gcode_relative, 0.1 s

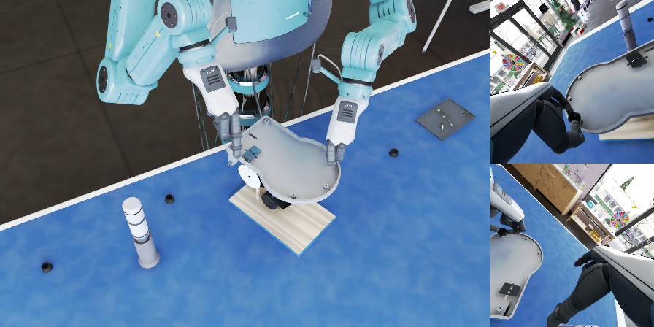R 402 -248 323, 0 0 -100, 100 0 0, 72, tips 15 -12 123, 15 105 124, 6 44 74. L 465 -29 203, 0 0 -100, -76 65 0, 8, tips 17 -30 107, 18 -62 108, 6 -45 62. Base. Camera 963 -477 980, -56 28 -78, 44 90 0

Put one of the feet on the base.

T1 G91 G1 X0.0 Y0.0 Z0.0 A0.0 B0.0 C0.0 S71.5
T2 G91 G1 X-0.2 Y0.1 Z-2.5 A0.0 B0.0 C0.0 S0.0
